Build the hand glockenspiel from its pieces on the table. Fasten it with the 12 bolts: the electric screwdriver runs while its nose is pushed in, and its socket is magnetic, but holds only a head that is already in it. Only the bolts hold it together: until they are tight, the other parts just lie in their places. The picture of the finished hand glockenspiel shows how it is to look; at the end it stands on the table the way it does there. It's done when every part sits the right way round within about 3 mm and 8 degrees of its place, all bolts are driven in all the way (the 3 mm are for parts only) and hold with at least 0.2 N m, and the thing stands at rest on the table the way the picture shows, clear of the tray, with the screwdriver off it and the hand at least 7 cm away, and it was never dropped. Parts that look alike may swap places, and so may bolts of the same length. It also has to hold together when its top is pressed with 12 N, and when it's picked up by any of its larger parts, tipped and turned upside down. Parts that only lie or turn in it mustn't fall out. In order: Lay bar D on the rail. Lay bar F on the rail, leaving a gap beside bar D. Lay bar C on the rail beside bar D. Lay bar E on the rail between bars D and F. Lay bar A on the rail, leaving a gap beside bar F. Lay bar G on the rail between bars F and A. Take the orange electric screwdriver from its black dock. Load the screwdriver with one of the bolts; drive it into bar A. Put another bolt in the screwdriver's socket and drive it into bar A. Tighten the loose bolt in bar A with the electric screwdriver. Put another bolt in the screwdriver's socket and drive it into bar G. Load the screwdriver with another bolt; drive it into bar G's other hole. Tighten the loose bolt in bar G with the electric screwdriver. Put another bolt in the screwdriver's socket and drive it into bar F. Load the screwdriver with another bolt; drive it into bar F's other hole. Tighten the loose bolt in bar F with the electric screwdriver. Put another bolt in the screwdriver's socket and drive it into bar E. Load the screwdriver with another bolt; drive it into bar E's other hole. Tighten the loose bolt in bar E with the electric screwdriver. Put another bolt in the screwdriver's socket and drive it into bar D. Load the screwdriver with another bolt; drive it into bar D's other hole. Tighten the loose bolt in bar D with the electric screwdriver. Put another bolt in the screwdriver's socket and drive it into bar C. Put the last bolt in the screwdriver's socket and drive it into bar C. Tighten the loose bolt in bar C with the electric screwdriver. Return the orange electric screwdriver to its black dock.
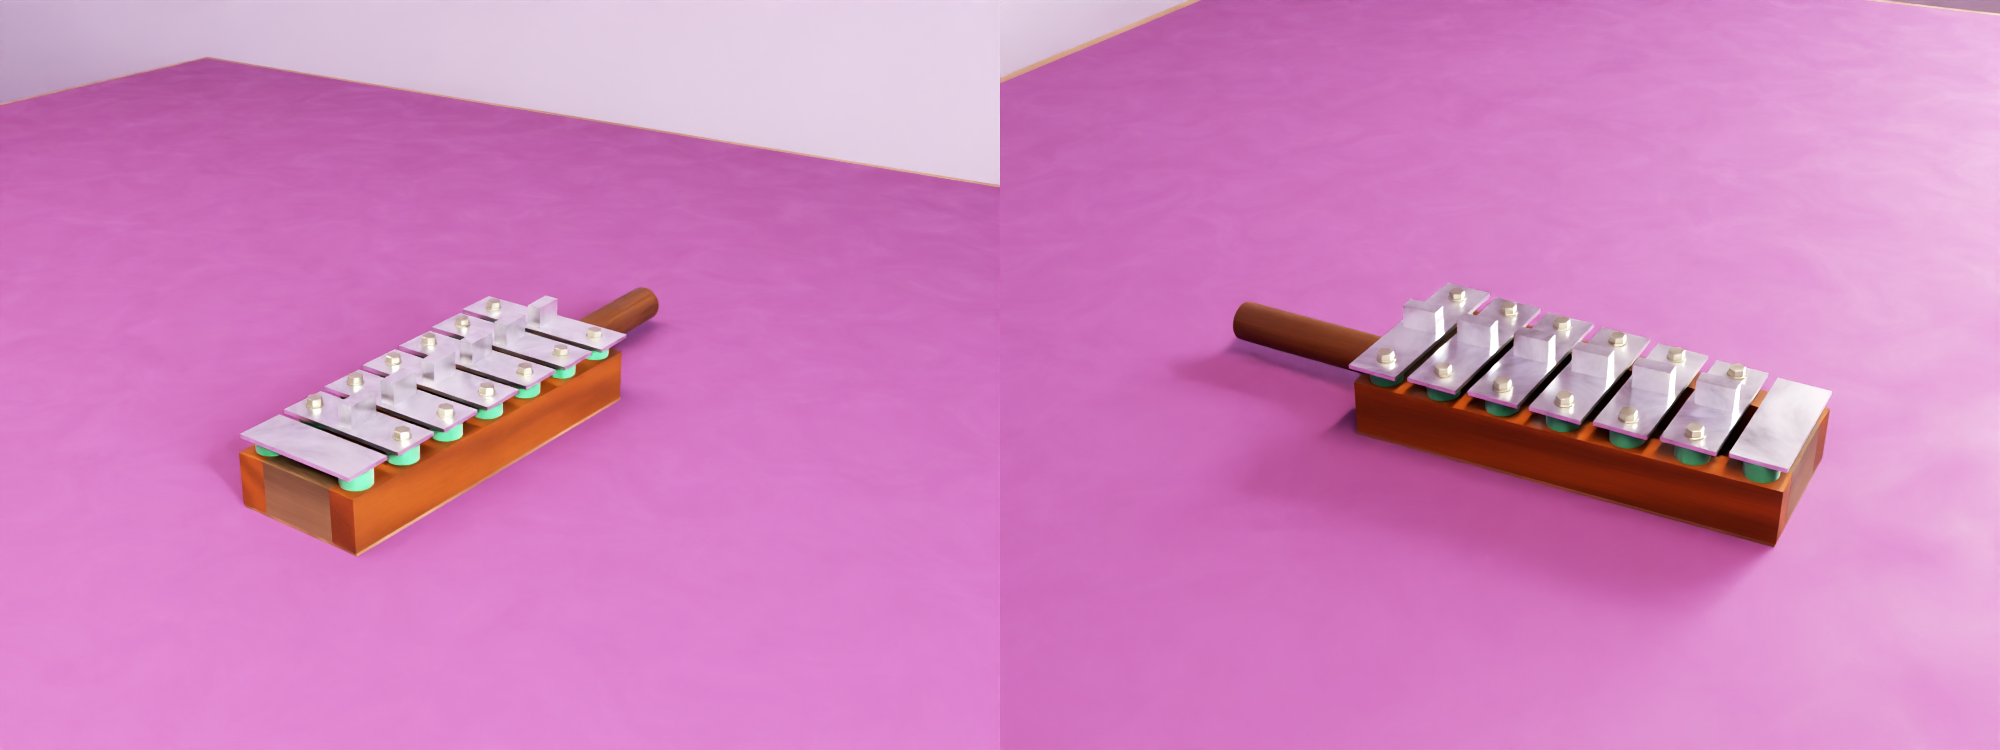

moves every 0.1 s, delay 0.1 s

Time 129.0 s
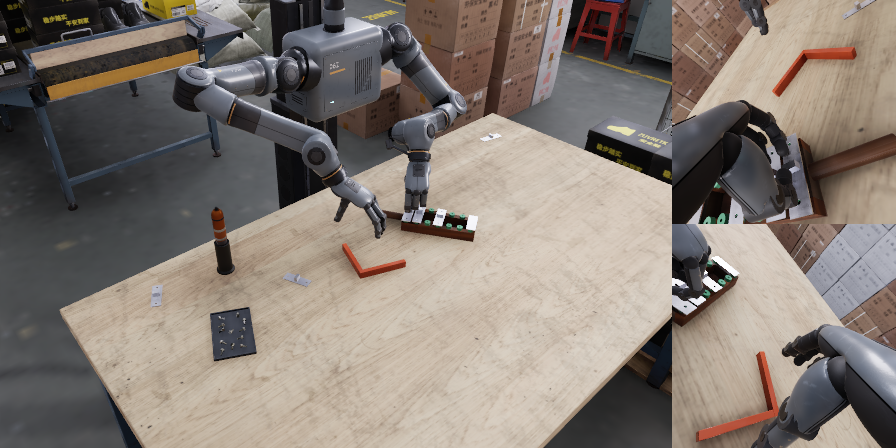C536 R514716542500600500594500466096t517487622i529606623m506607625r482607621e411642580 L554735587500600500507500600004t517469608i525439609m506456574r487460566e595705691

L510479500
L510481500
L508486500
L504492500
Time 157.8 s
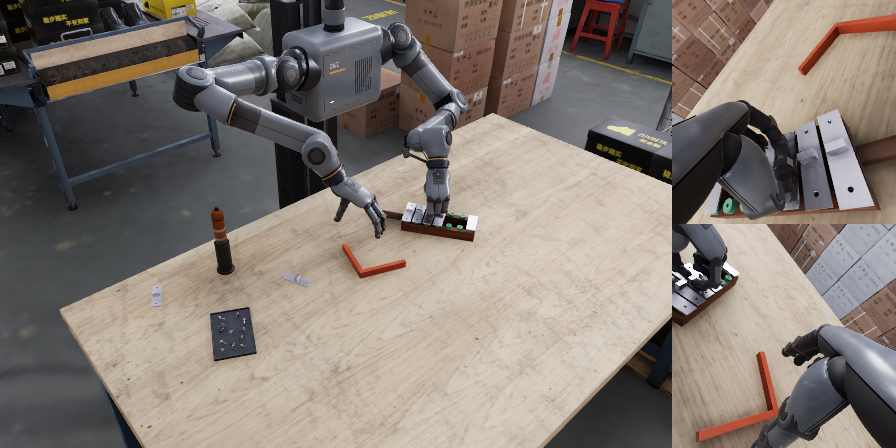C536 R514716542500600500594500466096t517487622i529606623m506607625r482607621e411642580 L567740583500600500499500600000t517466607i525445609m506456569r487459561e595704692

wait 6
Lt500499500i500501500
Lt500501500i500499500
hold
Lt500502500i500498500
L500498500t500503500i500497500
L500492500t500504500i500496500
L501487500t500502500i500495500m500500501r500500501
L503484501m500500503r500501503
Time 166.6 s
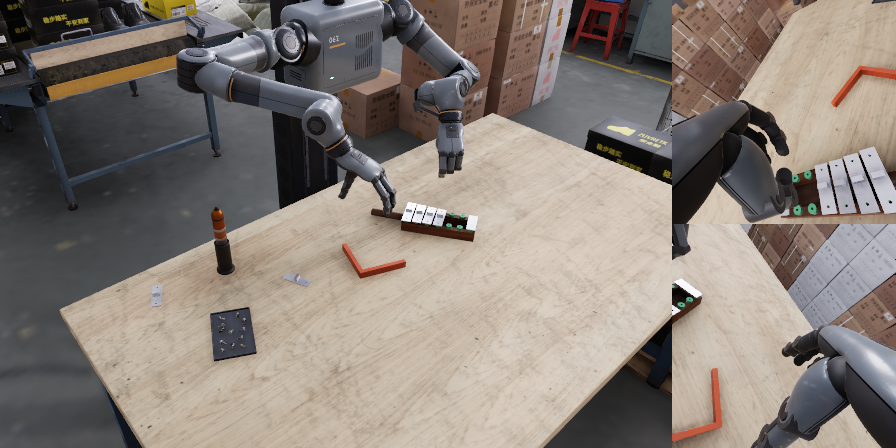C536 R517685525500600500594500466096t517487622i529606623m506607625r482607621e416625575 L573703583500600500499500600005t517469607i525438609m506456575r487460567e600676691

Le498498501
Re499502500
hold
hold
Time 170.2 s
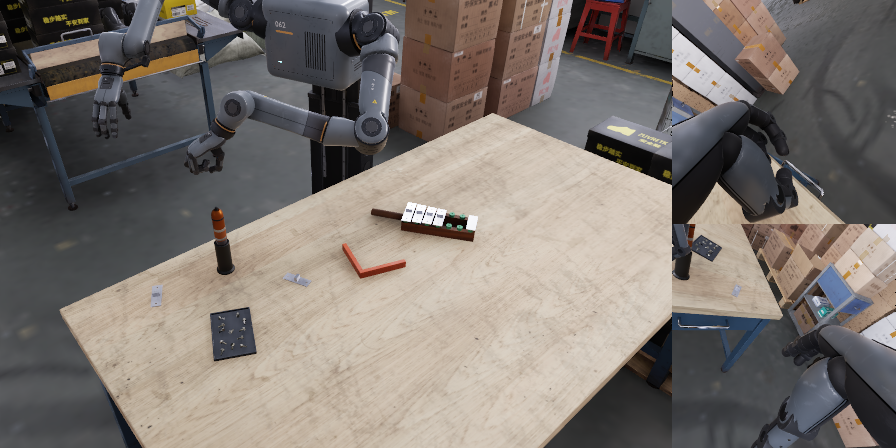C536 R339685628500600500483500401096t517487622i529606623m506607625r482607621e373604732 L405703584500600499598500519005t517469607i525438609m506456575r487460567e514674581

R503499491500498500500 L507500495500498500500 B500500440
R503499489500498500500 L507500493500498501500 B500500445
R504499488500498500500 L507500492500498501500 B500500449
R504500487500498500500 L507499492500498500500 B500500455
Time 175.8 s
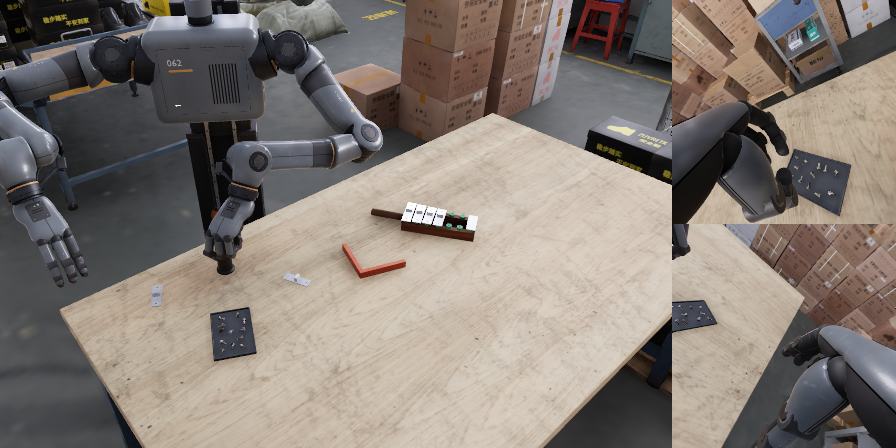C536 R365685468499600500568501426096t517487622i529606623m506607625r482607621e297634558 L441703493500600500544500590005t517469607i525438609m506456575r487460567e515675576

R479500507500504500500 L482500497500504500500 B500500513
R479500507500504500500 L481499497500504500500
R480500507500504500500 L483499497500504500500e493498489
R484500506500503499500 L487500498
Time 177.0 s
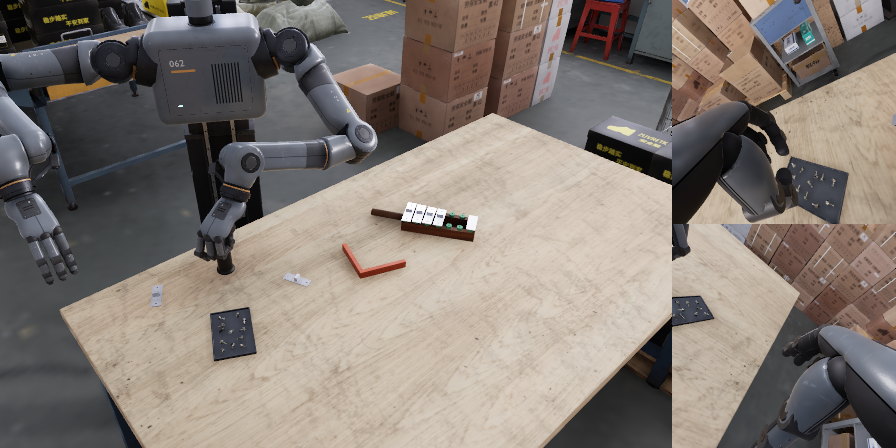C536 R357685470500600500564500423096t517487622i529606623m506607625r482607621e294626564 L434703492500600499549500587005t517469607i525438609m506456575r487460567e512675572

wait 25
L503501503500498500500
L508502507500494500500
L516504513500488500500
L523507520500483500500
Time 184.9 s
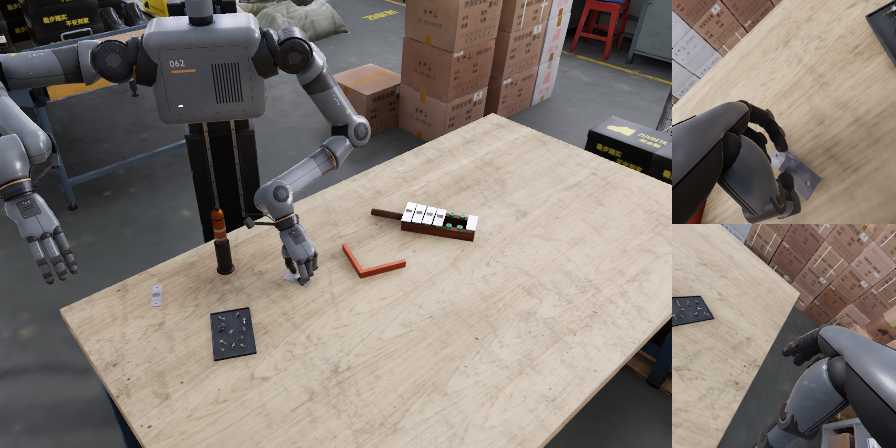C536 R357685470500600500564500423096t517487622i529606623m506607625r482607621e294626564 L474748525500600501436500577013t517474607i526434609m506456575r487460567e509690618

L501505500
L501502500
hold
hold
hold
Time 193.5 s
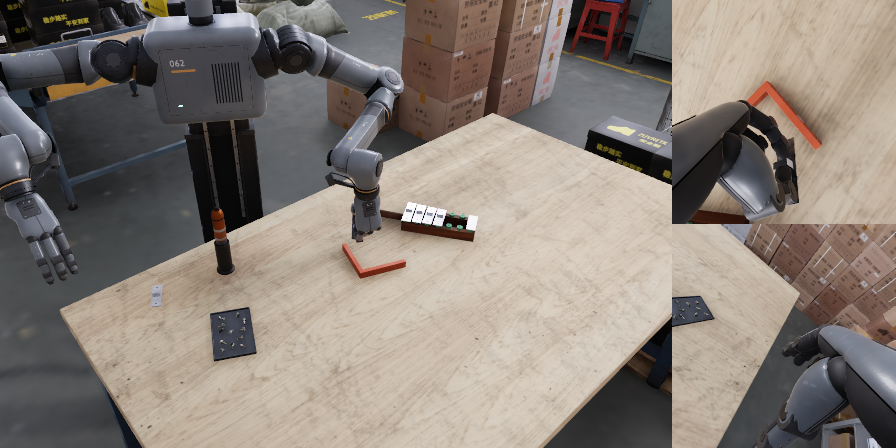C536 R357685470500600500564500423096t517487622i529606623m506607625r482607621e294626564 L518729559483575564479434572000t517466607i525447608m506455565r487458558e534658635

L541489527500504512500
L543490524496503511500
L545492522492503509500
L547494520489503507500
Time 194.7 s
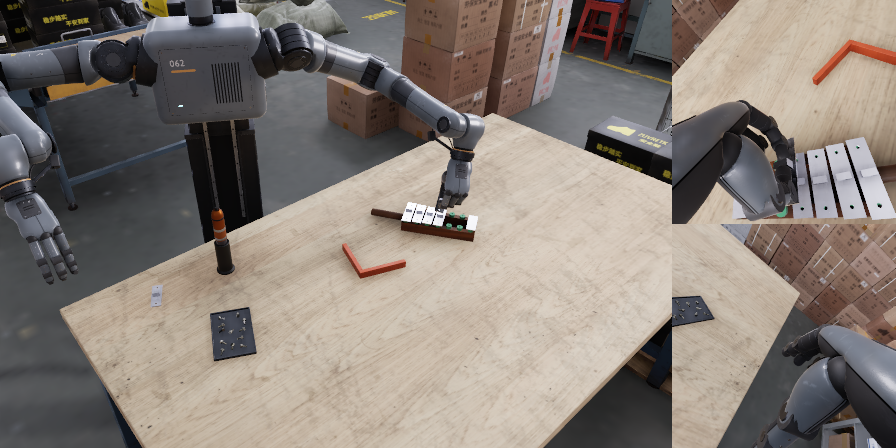C536 R357685470500600500564500423096t517487622i529606623m506607625r482607621e294626564 L579727577485597517499482598000t517466607i524447608m506455565r487458558e524662652

L532510498487502488500
L521512498491501492500
L509513499496500496500
L502510500
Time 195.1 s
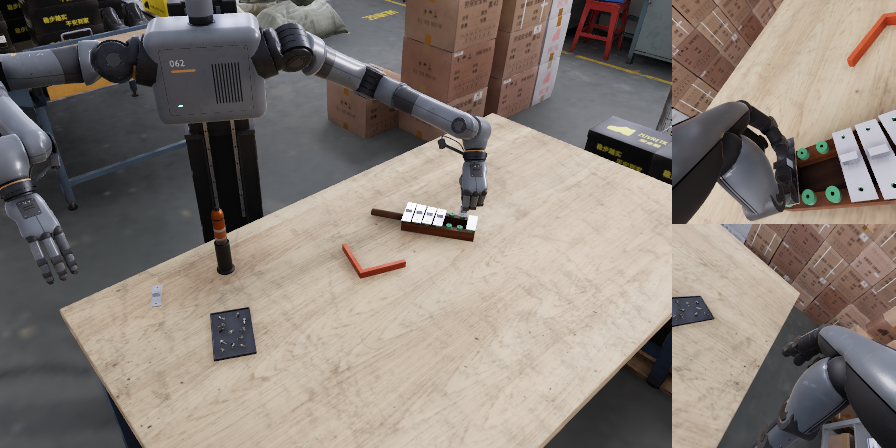C536 R357685470500600500564500423096t517487622i529606623m506607625r482607621e294626564 L591731576499600500499500600000t517466607i524447608m506455565r487458558e522667649

L500504500
hold
hold
hold
hold
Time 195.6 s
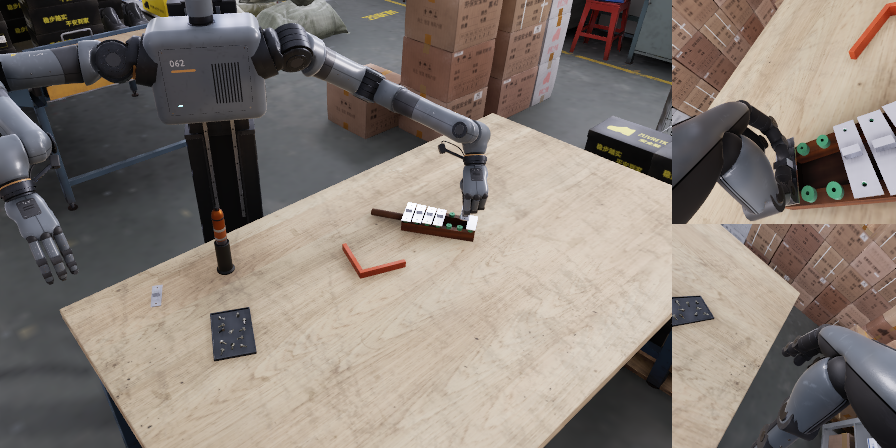C536 R357685470500600500564500423096t517487622i529606623m506607625r482607621e294626564 L591733576500600500499500600000t517466607i524447608m506455565r487458558e522667648

hold
L500500500499500500500
hold
L500500500500500500500
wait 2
Li500504498
hold
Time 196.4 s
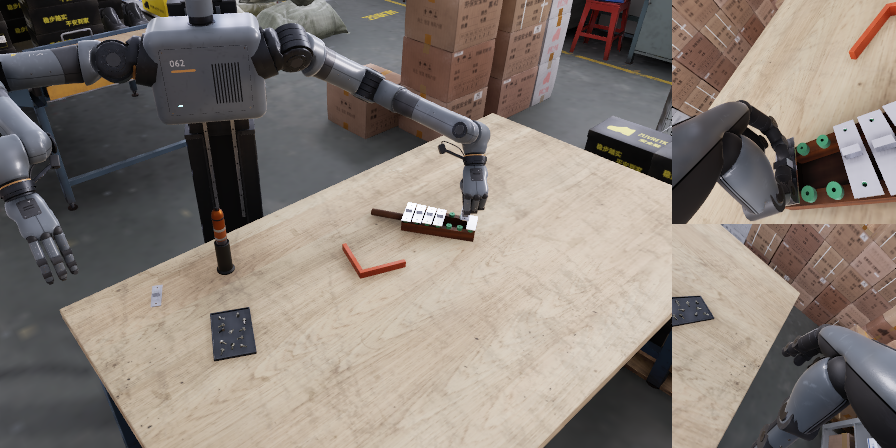C536 R357685470500600500564500423096t517487622i529606623m506607625r482607621e294626564 L591733576500600500499500600000t517466607i524447608m506455565r487458558e522667648

hold
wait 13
Lt502496499
hold
hold
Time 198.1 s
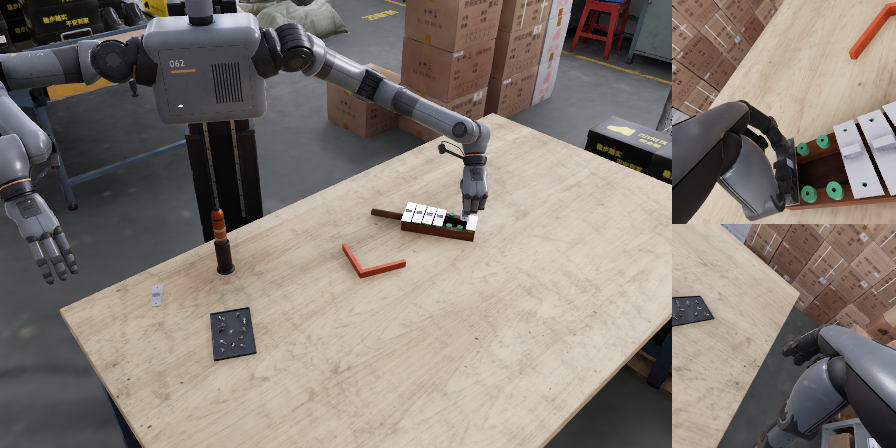C536 R357685470500600500564500423096t517487622i529606623m506607625r482607621e294626564 L591733576500600500499500600000t518466607i524447608m506455565r487458558e522667648

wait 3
Lt501497499
L497503499
L493507497500501500500i500503498r500500501
L493510498t501498499m500501501
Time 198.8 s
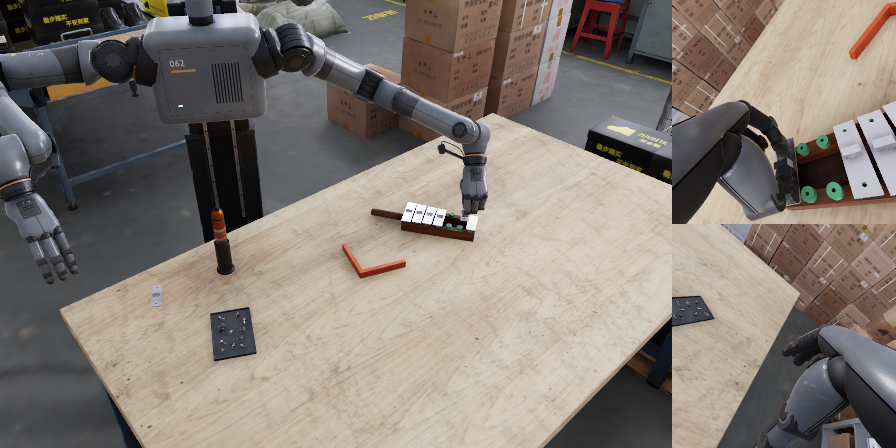C536 R357685470500600500564500423096t517487622i529606623m506607625r482607621e294626564 L590734576500600500499500600000t518466607i524447608m506455565r487458558e521668648

L496511499500501500500i500503499m500501502
L499511500r500500501
L500508500
L500505500m500500501r500501501
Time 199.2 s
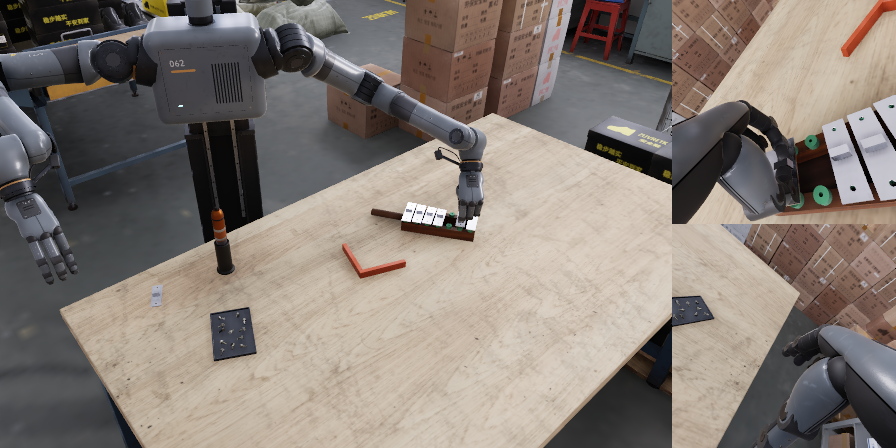C536 R357685470500600500564500423096t517487622i529606623m506607625r482607621e294626564 L589739575500600500501500600000t518466607i524447608m506456567r487458559e521670647

L499503500500501500500r500501501
L499502500500502500500
L500502500500503500500r500500501
L500502500500504500500i500502499m500500501
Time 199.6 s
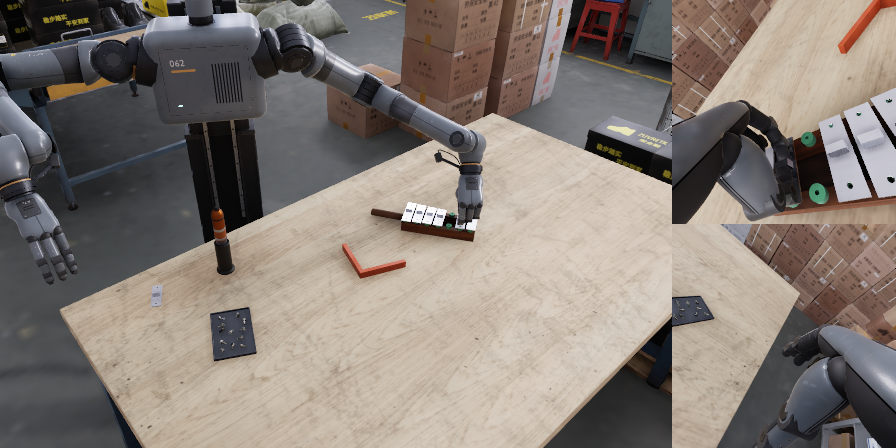C536 R357685470500600500564500423096t517487622i529606623m506607625r482607621e294626564 L589740575500600500503500600000t518467608i524447608m506456568r487459560e521670646

L500502500500504500500t500497499
hold
L500501500500502500500
hold
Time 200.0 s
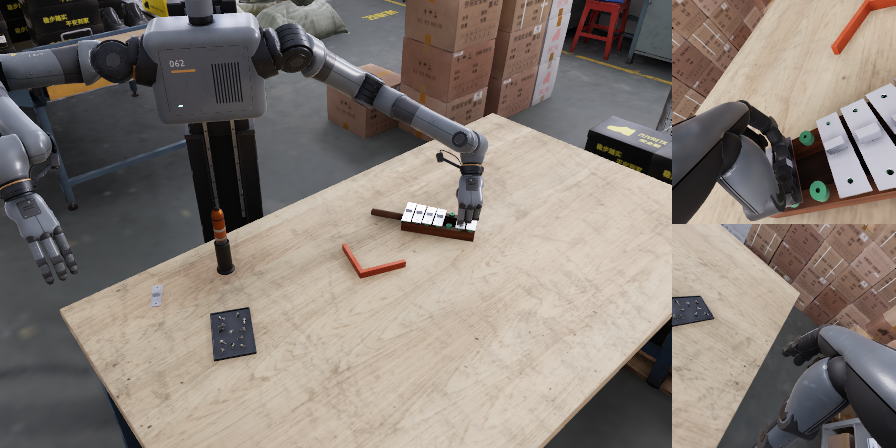C536 R357685470500600500564500423096t517487622i529606623m506607625r482607621e294626564 L589740575500600500507500600000t518466607i524448608m506456569r487459561e522670645

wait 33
Lt500499500i500501500
Lt501500500i500501500
Lt500501500i500499500
Lt500503500i500496500m500500501r500500501
Lt500504500i501495500
Lt500505500i501494500
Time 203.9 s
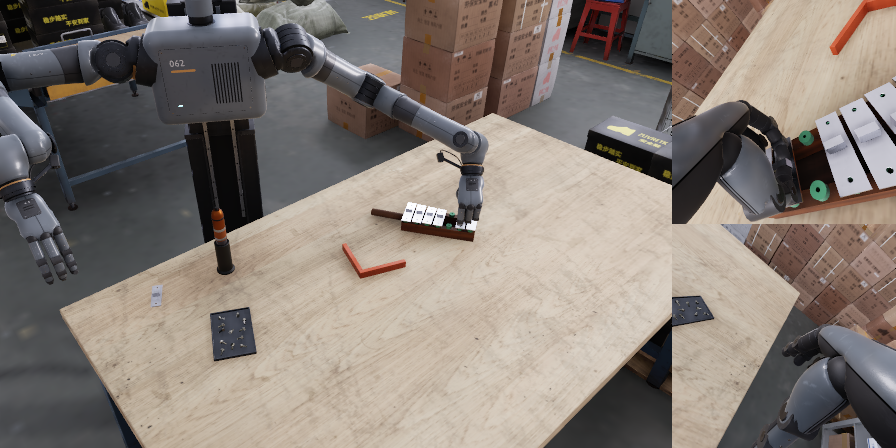C536 R357685470500600500564500423096t517487622i529606623m506607625r482607621e294626564 L589740575500600500508500600000t518467607i525446608m506456569r487459561e522670645

Lt500504501i501495501
Lt500504501
Li500497501
hold
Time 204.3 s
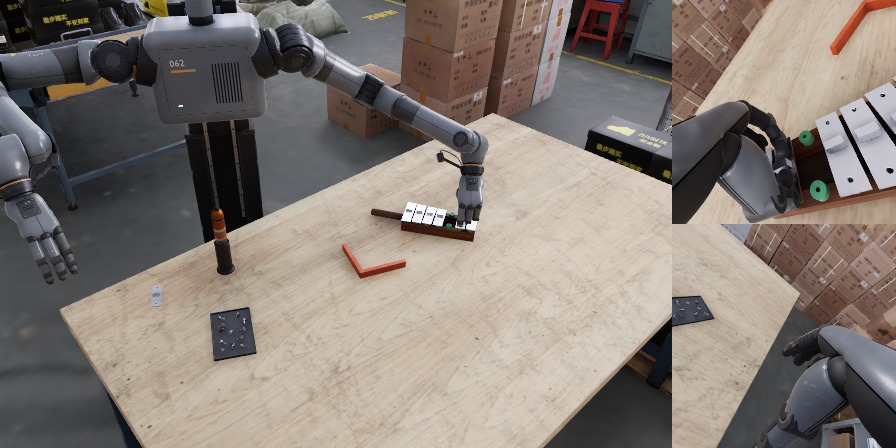C536 R357685470500600500564500423096t517487622i529606623m506607625r482607621e294626564 L589740575500600500508500600007t518472607i525440608m506456570r487459562e522670645

L500498501t499499500m500500505r500501505
L500493501i500501500m500500504r500501504
L502487500i500502499m500500501r500500501e503493505
L503484500t500499499m500500497r500500498
L506482500t500499500r500500497
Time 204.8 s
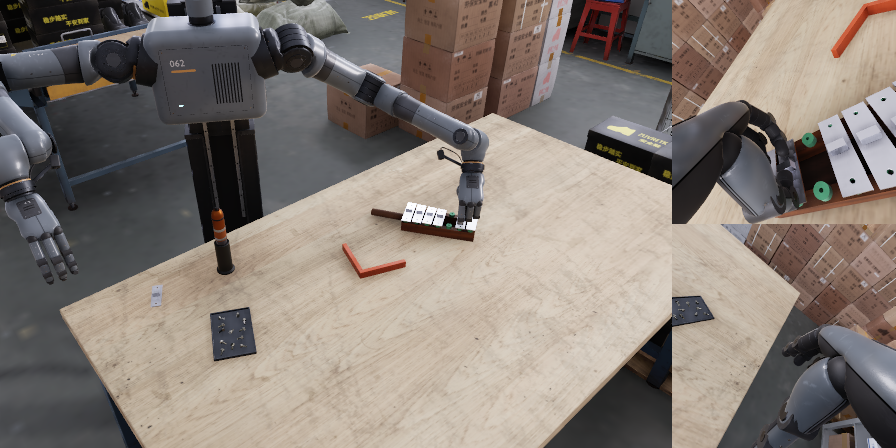C536 R357685470500600500564500423096t517487622i529606623m506607625r482607621e294626564 L589737575500600500508500600006t517471607i525441608m506456573r487459565e523668647

L511479500t500498501i500498501m500500503r500500503
L512480500t500498501
L509484500r500500503
L506489500
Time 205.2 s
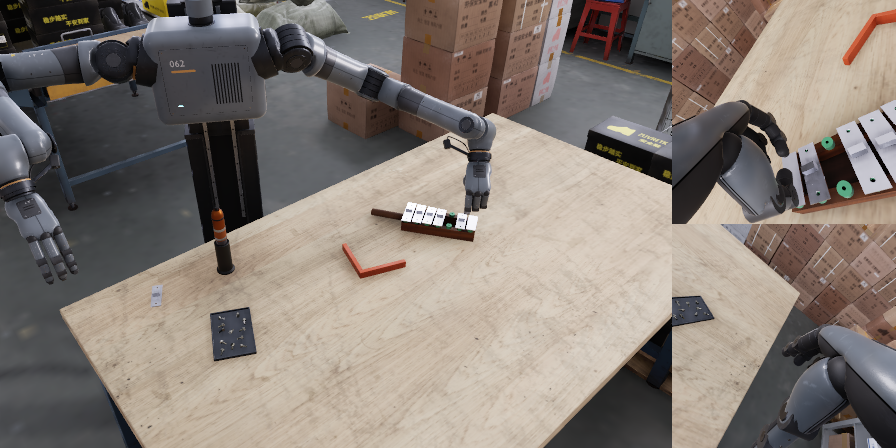C536 R357685470500600500564500423096t517487622i529606623m506607625r482607621e294626564 L593728575500600500508500600004t517469608i525439609m506456574r487460567e526665646

hold
hold
hold
hold
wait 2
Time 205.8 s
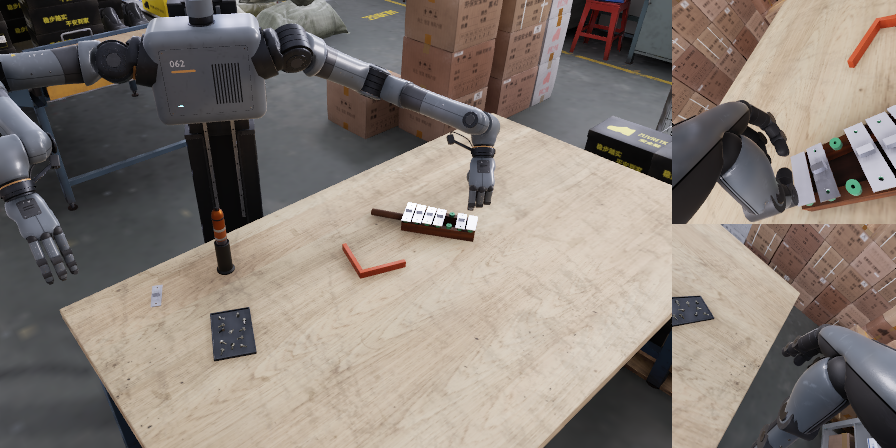C536 R357685470500600500564500423096t517487622i529606623m506607625r482607621e294626564 L594726575500600500508500600004t517469608i525439609m506456575r487460567e526664646

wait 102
L497499498
L491497494
L484495488500499500500
L477492483
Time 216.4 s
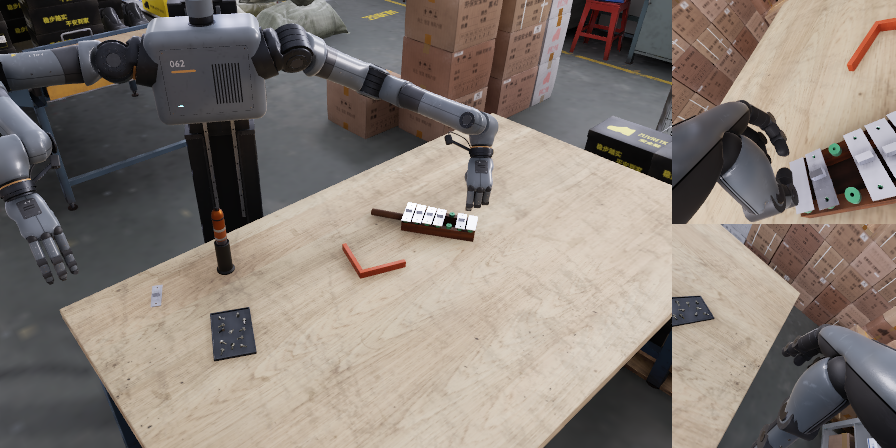C536 R357685470500600500564500423096t517487622i529606623m506607625r482607621e294626564 L591725572500600500508500600004t517469608i525439609m506456575r487460567e525664648

L471489477500499500500
L466488473500499500500
L463488470e497497507
L462488471500499500500
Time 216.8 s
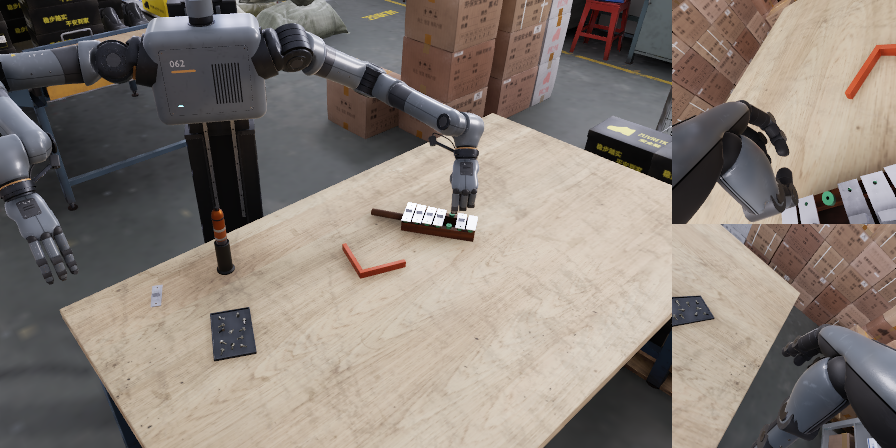C536 R357685470500600500564500423096t517487622i529606623m506607625r482607621e294626564 L576720561500600500506500600004t517469608i525439609m506456575r487460567e523664651

L461489472500498500500
L460490473
L458490474499499501500
L457491474499499501500
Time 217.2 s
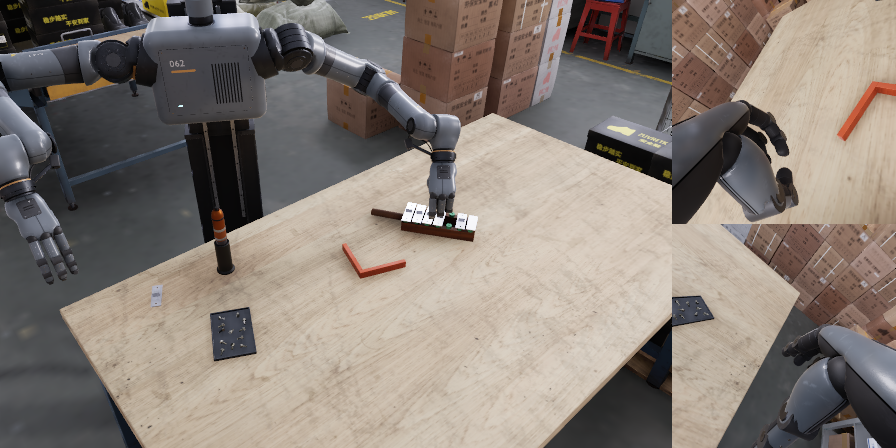C536 R357685470500600500564500423096t517487622i529606623m506607625r482607621e294626564 L559715549500600500504500600004t517469608i525439609m506456575r487460567e522664652

L457493475500499500500
L457493476500499500500
L456494478
L455496480499498500500
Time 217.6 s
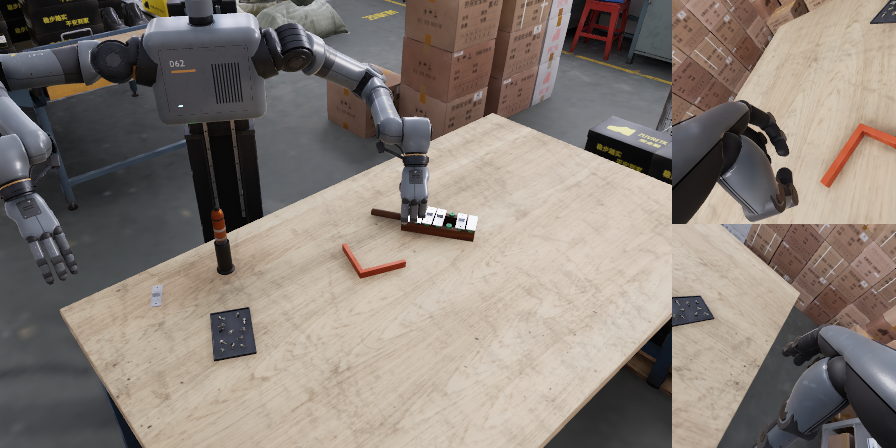C536 R357685470500600500564500423096t517487622i529606623m506607625r482607621e294626564 L540712538500600500502500600004t517469608i525439609m506456575r487460567e522667649

L454497481
L453497482500499500500
L453498482500499500500
L453499483500499500500
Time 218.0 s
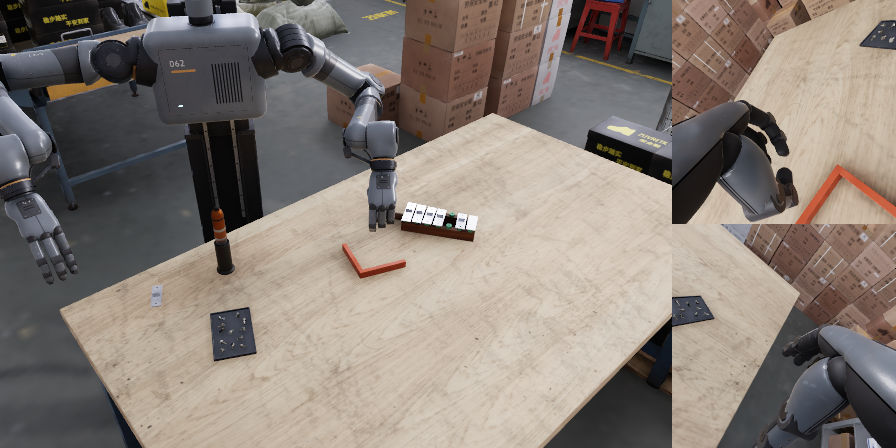C536 R357685470500600500564500423096t517487622i529606623m506607625r482607621e294626564 L519711530501600500500500600004t517469608i525439609m506456575r487460567e521673643

L452499485500499501500
L451500485500499501500
L451500485500499500500
L452500484500498500500
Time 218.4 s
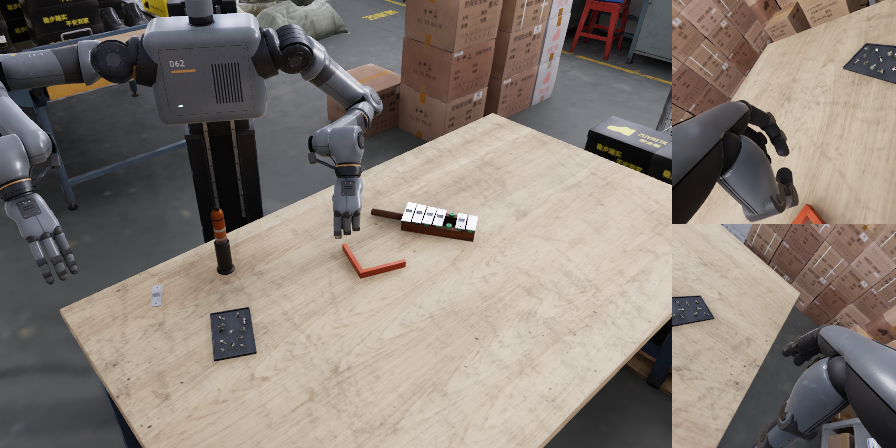C536 R357685470500600500564500423096t517487622i529606623m506607625r482607621e294626564 L498711523500600500498500600004t517469608i525439609m506456575r487460567e518681633

L452500484
L452501485500499500500
L452502487500499500500
L452502488
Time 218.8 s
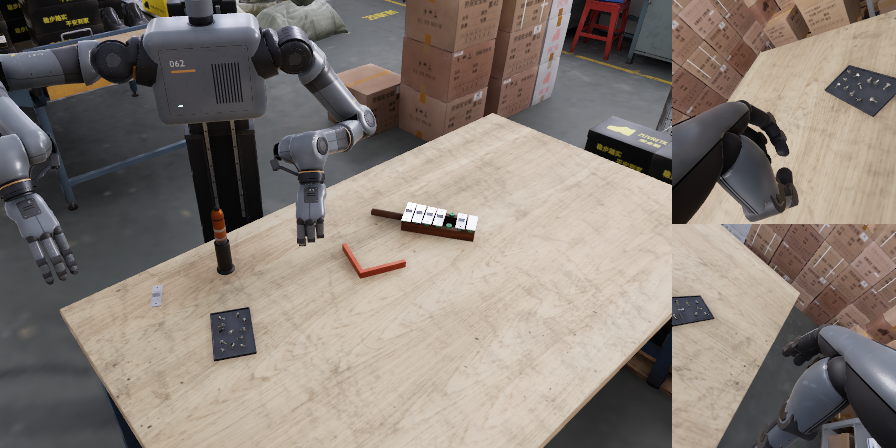C536 R357685470500600500564500423096t517487622i529606623m506607625r482607621e294626564 L476711516501600500495500600004t517469608i525439609m506456575r487460567e512689619

L452504488500499501500
L451506489499498501500
L451508491
L452509493500499500500
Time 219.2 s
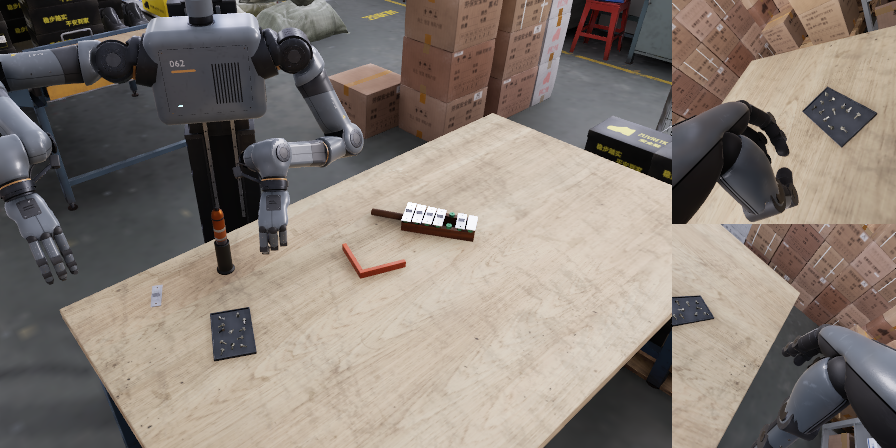C536 R357685470500600500564500423096t517487622i529606623m506607625r482607621e294626564 L455714511500600499493501600004t517469608i525439609m506456575r487460567e502695607

L452510494
L452511495500499500500
L452512497
L452514499500499501500
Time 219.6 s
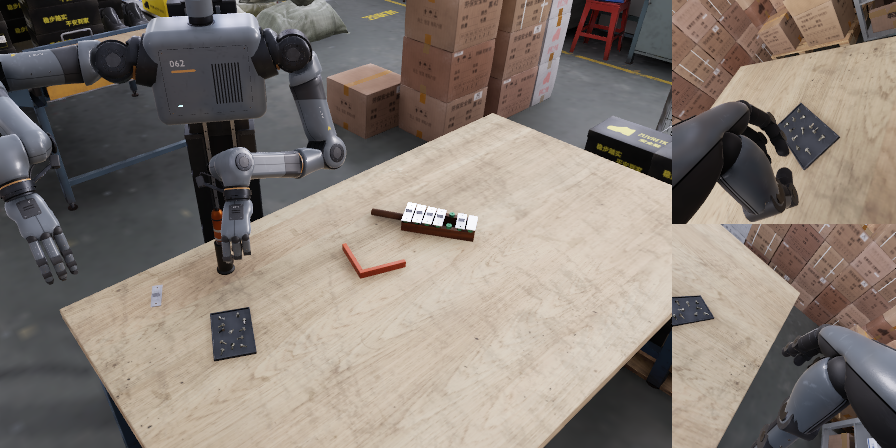C536 R357685470500600500564500423096t517487622i529606623m506607625r482607621e294626564 L434719509501600500491500600004t517469608i525439609m506456575r487460567e488698598

L452515500500498501500e475501484
L452516501e486496475
L454517502499499500500e490492470
L456518502
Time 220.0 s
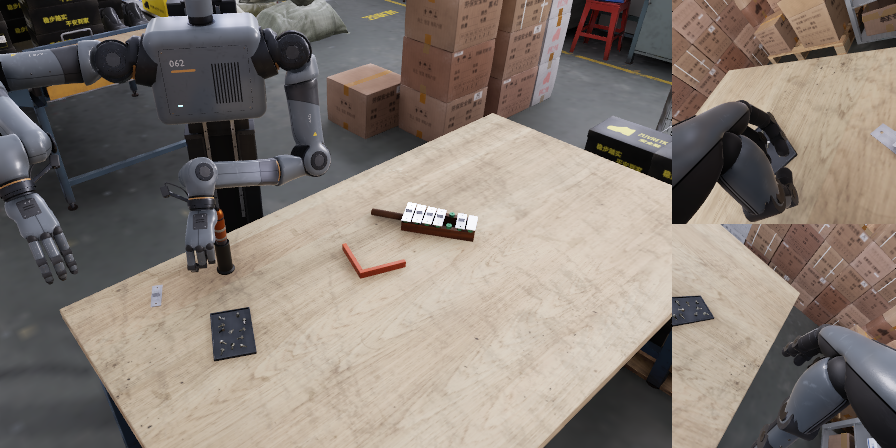C536 R357685470500600500564500423096t517487622i529606623m506607625r482607621e294626564 L412726509501600500489500599004t517469608i525439609m506456575r487460567e480697588

L459515502500499501500e474497487
L464513503
L472510502
L481507501
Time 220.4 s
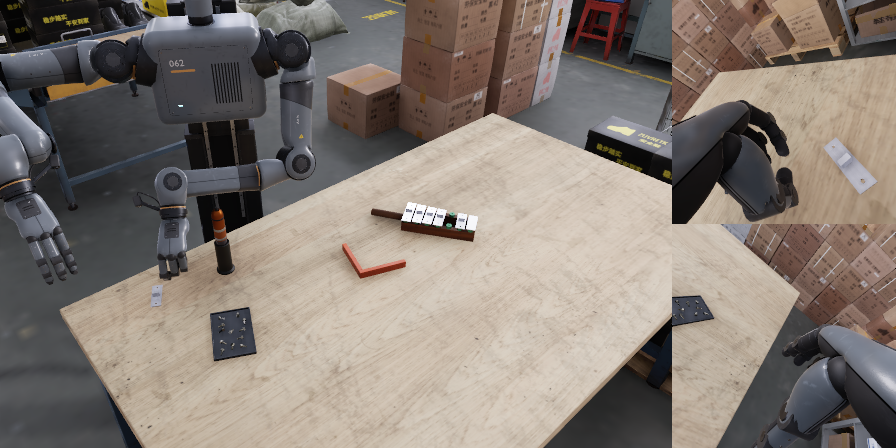C536 R357685470500600500564500423096t517487622i529606623m506607625r482607621e294626564 L397732510501600500488500599004t517469608i525439609m506456575r487460567e469696583

L490504500
L496502500500499500500
hold
hold
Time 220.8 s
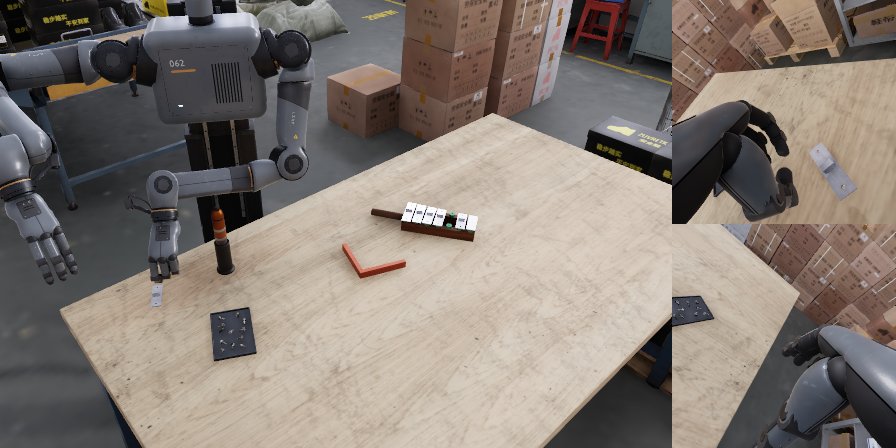C536 R357685470500600500564500423096t517487622i529606623m506607625r482607621e294626564 L394733510501600500487500599004t517469608i525439609m506456575r487460567e467695583

hold
L501500500
hold
hold
hold
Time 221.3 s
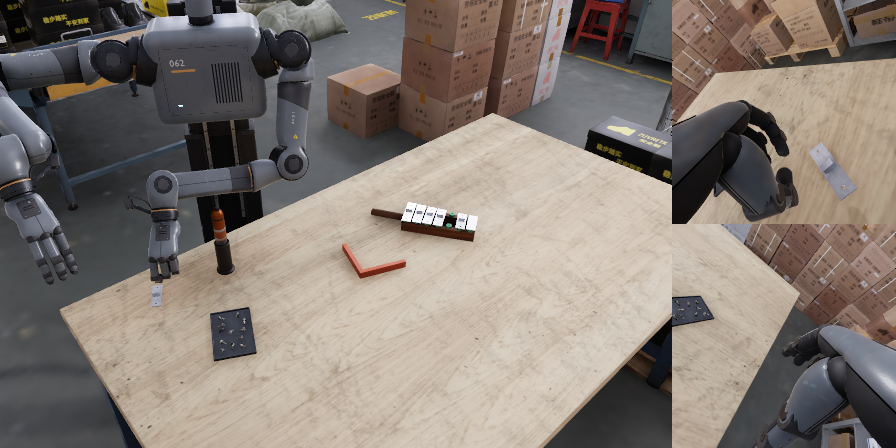C536 R357685470500600500564500423096t517487622i529606623m506607625r482607621e294626564 L394733510500600500487500599004t517469608i525439609m506456575r487460567e467695583

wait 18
L497505500
L492511499t500501500i500499500
L487517498500499500500e494495488
L484522497500498501500i500499500e495491480
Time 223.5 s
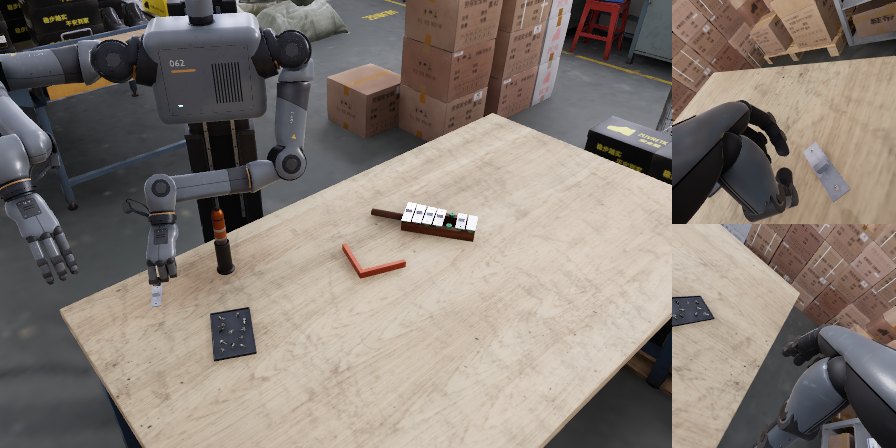C536 R357685470500600500564500423096t517487622i529606623m506607625r482607621e294626564 L390738510501600500486500599005t517469608i525438609m506456575r487460567e465694581

L487522497500498501500i500499500e496490481
L492520498e497492486
L497516500e499494490
L499512500
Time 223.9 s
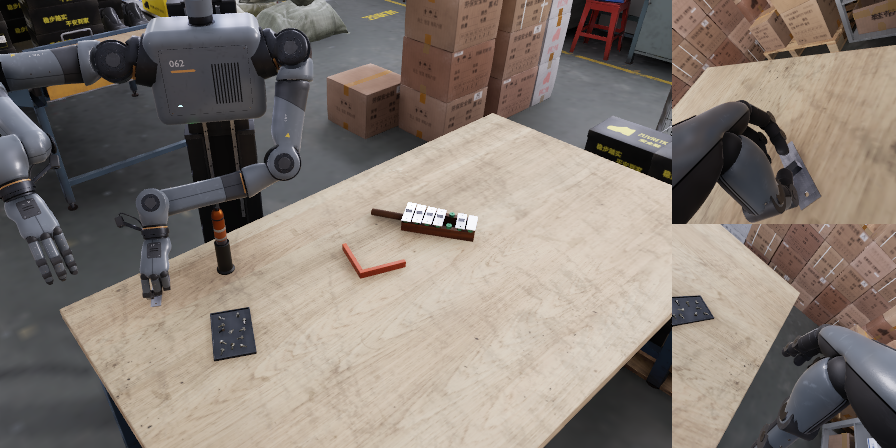C536 R357685470500600500564500423096t517487622i529606623m506607625r482607621e294626564 L386747509500600500485500599006t517470608i525438609m506456575r487460567e463691574

L500509500e501497494
L500507500
L500504500e501498495
hold
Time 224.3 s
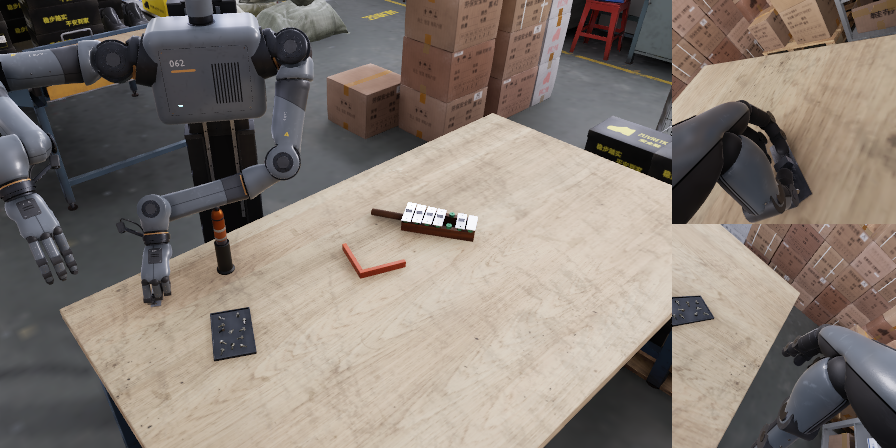C536 R357685470500600500564500423096t517487622i529606623m506607625r482607621e294626564 L386750509500600500485500599006t517469607i525438609m506456575r487460567e464690572

L501501500t500501500
hold
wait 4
L500500500500499500500
L501498500t500501501e501497496
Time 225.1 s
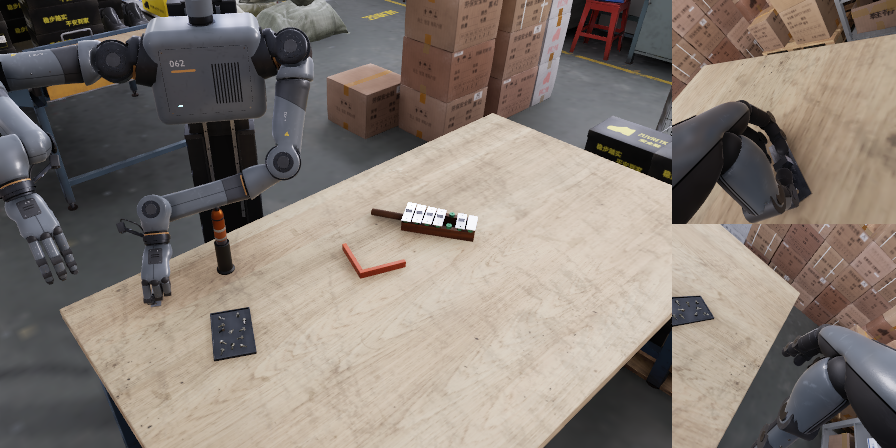C536 R357685470500600500564500423096t517487622i529606623m506607625r482607621e294626564 L386750509500600500485500599006t517470607i525438609m506456575r487460567e464690572

L501497500t500496500i500504500
Lt500495500i500505500
hold
Lt500497500i500505500
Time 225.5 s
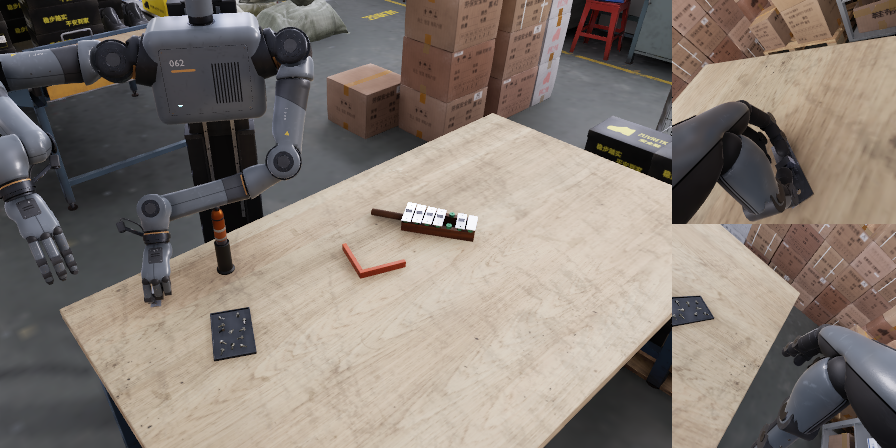C536 R357685470500600500564500423096t517487622i529606623m506607625r482607621e294626564 L387749509500600500484500599001t517466607i525441609m506456575r487460567e465689571

Lt500498500i500505500
Lt500502500i500501500
Lt500499498i500501498m500500498r500500499
Lt501498498i500502498m500500497r500500497
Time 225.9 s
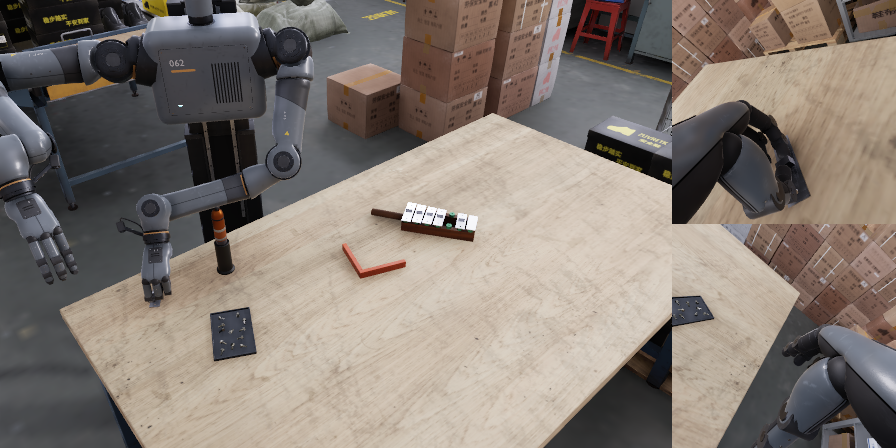C536 R357685470500600500564500423096t517487622i529606623m506607625r482607621e294626564 L386749509500600500484500599000t517466608i525444609m506456575r487460567e465689571

Lt501495498i500504498
Lt501497499m500500497r500500497
Lt500497500m500500497r500500497
Lm500500497r500500497
